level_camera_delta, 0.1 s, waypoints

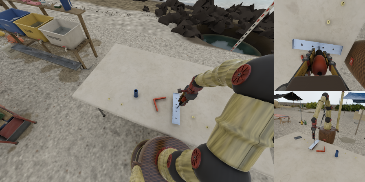R 368 763 368, -1 100 -2, -1 -2 -100, 31. Base. Camera 938, 0 85 53, 100 0 0

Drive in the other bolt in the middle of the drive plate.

R499501500501499499485 B500499500
